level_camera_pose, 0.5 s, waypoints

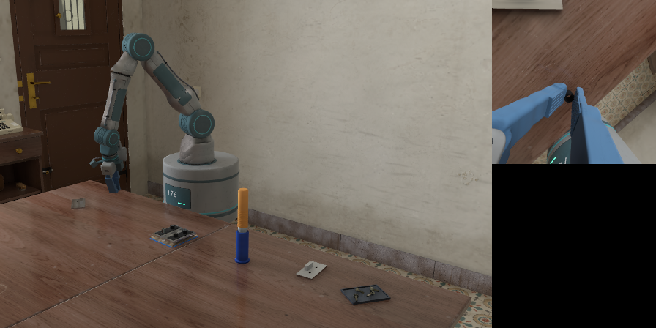R -539 703 2124, 3 96 27, 11 -28 96, 14. Base. Camera 1505, 0 27 96, 100 -1 0
R365676781503596527511472596014 B500500500

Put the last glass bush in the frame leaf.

R393665740502598518511482598000
